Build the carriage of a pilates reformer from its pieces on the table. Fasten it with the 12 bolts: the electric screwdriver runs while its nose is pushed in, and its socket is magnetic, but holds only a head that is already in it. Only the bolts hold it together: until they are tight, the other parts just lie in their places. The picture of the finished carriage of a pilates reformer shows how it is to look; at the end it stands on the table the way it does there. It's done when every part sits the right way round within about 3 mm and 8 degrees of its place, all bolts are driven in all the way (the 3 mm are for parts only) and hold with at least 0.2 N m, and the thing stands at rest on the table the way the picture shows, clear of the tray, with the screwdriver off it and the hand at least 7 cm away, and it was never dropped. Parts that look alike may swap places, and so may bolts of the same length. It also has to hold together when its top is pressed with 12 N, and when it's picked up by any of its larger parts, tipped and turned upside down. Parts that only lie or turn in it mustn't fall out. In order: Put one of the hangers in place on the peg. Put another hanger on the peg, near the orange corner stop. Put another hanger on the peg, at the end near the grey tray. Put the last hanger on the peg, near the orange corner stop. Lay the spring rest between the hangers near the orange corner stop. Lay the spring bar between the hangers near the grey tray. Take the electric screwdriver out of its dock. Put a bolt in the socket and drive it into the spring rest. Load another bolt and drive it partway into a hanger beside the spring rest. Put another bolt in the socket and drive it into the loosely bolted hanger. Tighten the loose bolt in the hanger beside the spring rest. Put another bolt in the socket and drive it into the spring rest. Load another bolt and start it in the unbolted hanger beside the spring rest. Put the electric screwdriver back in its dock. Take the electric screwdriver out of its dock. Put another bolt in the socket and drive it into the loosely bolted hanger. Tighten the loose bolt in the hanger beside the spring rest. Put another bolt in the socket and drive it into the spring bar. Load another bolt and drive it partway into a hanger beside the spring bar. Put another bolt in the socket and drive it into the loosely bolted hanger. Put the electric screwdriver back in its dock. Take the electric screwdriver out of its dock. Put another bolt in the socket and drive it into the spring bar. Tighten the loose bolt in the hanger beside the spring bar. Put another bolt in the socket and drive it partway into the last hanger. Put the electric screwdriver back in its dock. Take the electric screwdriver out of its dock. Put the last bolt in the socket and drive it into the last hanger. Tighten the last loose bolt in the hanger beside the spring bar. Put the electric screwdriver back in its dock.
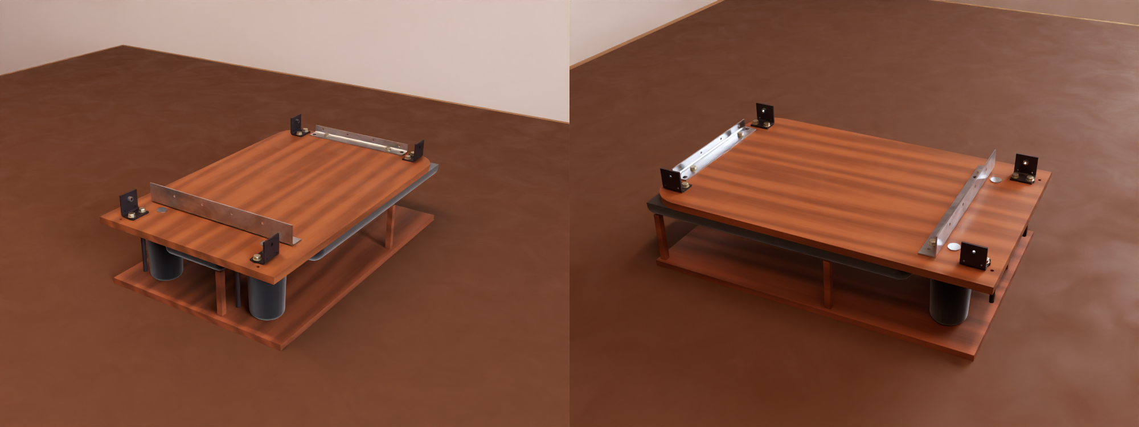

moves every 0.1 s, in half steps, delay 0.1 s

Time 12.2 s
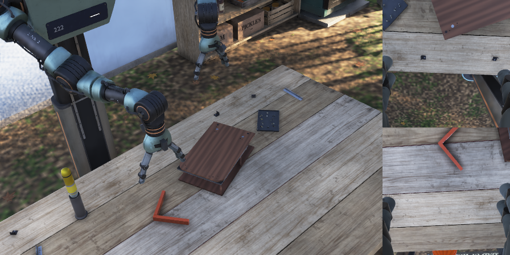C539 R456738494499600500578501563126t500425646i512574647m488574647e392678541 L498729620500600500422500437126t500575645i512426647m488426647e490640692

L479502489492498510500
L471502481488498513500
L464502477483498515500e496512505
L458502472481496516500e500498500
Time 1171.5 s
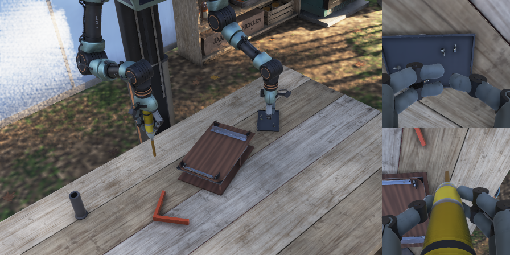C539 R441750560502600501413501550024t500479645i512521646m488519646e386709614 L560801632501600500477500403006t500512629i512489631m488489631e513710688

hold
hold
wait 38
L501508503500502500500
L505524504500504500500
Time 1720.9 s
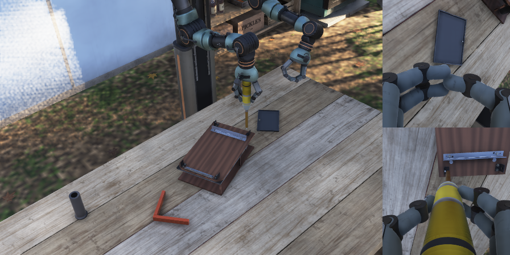C539 R533751597503600500413502550023t500480645i512522646m488520646e482708658 L584775659457583465410457508000t500505628i512496629m488496630e560712741

hold
hold
hold
hold
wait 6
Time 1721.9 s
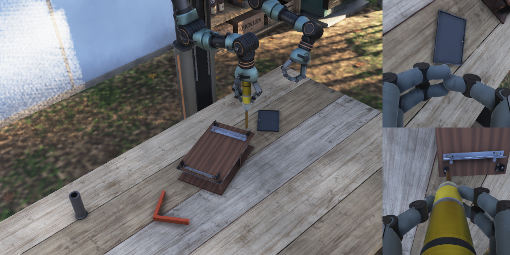C539 R533751597503600500413502550023t500480645i512522646m488520646e482708658 L584775659457583465410457508000t500505628i512496629m488496630e560712741

hold
hold
hold
hold
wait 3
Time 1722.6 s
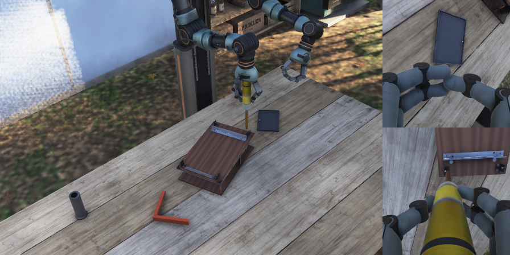C539 R533751597503600500413502550023t500480645i512522646m488520646e482708658 L584775659457583465410457508000t500505628i512496629m488496630e560712741

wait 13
Rm500481493
hold
hold
hold
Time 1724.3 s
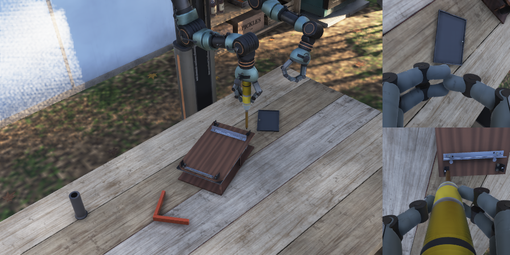C539 R533751597503600500413502550023t500480645i512522646m488520646e482708658 L584775659457583465410457508000t500505628i512496629m488496630e560712741

hold
hold
hold
hold
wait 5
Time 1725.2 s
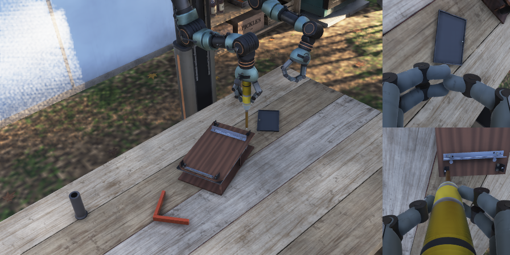C539 R533751597503600500413502550023t500480645i512522646m488520646e482708658 L584775659457583465410457508000t500505628i512496629m488496630e560712741

hold
hold
hold
hold
hold
hold
hold
Rt500525488
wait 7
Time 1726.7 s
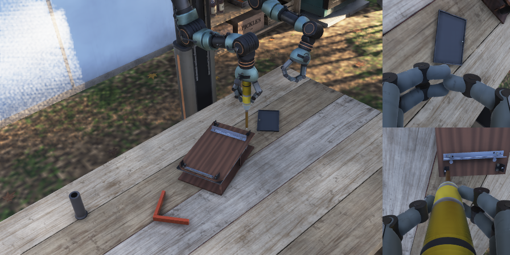C539 R533751597503600500413502550023t500480645i512522646m488520646e482708658 L584775659457583465410457508000t500505628i512496629m488496630e560712741

hold
hold
hold
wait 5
R497500501
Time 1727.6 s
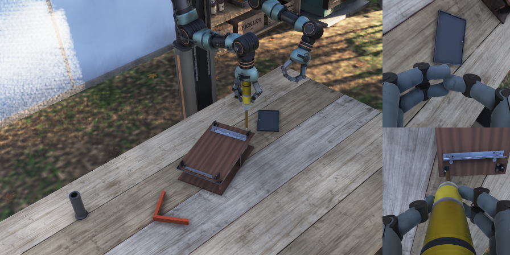C539 R533751597503600500413502550023t500480645i512522646m488520646e482708658 L584775659457583465410457508000t500505628i512496629m488496630e560712741

R497510497
R495516496
R497516497
R498514499
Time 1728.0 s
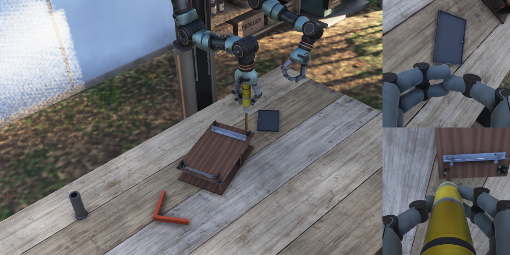C539 R532755596503600500413502550023t500480645i512522646m488520646e481708657 L584775659457583465410457508000t500505628i512496629m488496630e560712741

R499512502
R498506504
R498500504
hold
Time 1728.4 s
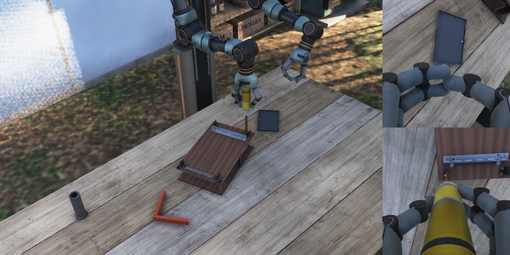C539 R532757596503600500413502550023t500480645i512522646m488520646e480708658 L584775659457583465410457508000t500505628i512496629m488496630e560712741

R497496501
hold
hold
R499496502
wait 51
R499498502
hold
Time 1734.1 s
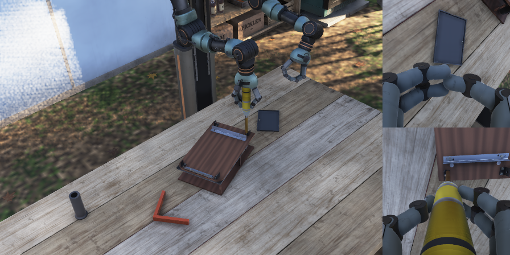C539 R532757596503600500413502550023t500480645i512522646m488520646e480708657 L584775659457583465410457508000t500505628i512496629m488496630e560712741

R499498502
R499498502
R499498502
R499498502
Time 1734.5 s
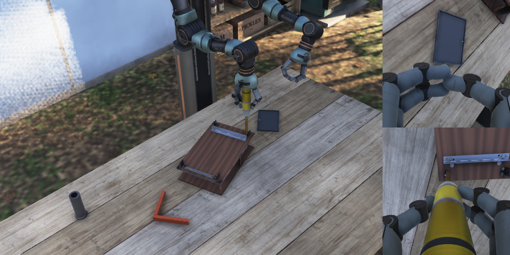C539 R532758596503600500413502550023t500480645i512522646m488520646e480708657 L584775659457583465410457508000t500505628i512496629m488496630e560712741

hold
hold
hold
hold
hold
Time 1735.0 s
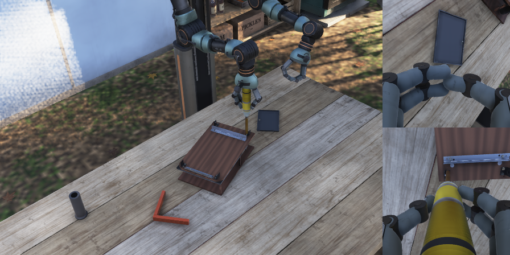C539 R532758596503600500413502550023t500480645i512522646m488520646e480708657 L584775659457583465410457508000t500505628i512496629m488496630e560712741

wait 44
R497498501
hold
R497498501
R497498501
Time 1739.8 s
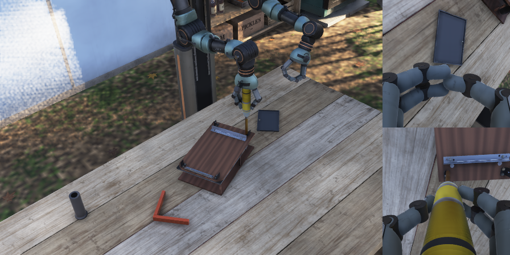C539 R532758596503600500413502550023t500480645i512522646m488520646e480708657 L584775659457583465410457508000t500505628i512496629m488496630e560712741

R497500501
hold
R498498504
R498498504
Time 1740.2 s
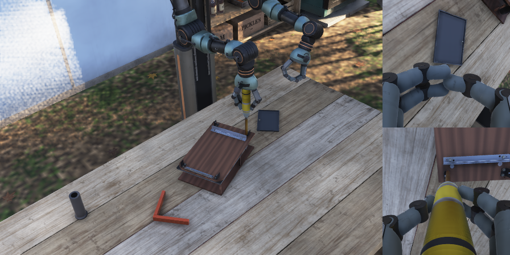C539 R532759596503600500413503550023t500480645i512522646m488520646e480708657 L584775659457583465410457508000t500505628i512496629m488496630e560712741

hold
hold
hold
hold
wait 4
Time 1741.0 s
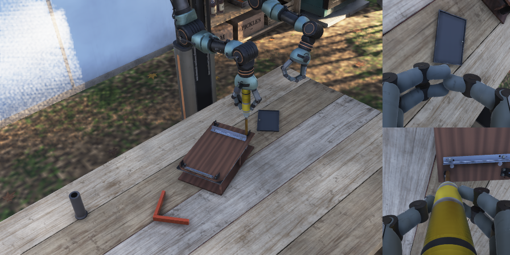C539 R532759596503600500413503550023t500480645i512522646m488520646e480708657 L584775659457583465410457508000t500505628i512496629m488496630e560712741

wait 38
R499498502
R499500502
R499504502
R499508502
R499508502
Ri500478492
R497506501
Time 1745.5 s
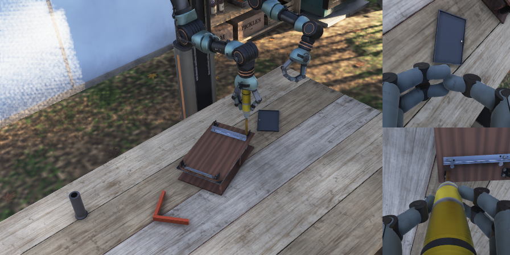C539 R532760596503600500413503550023t500480645i512522646m488520646e480708657 L584775660457583465410457508000t500505628i512496629m488496630e561712741

hold
hold
hold
hold
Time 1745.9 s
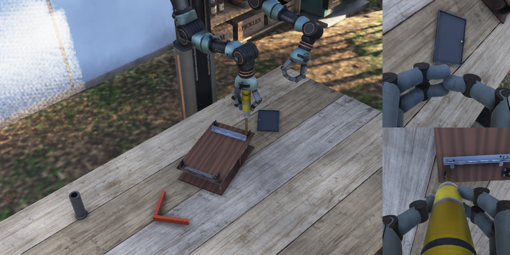C539 R532760596503600500413502550023t500480645i512522646m488520646e480708657 L584775659457583465410457508000t500505628i512496629m488496630e561712741

hold
hold
hold
R497506501
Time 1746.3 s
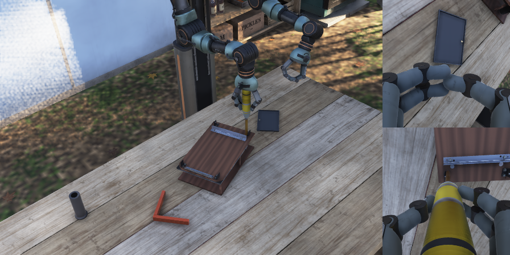C539 R532760596503600500413502550023t500480645i512522646m488520646e480708657 L584775659457583465410457508000t500505628i512496629m488496630e561712741

hold
R498502504
R498496504
R497494501
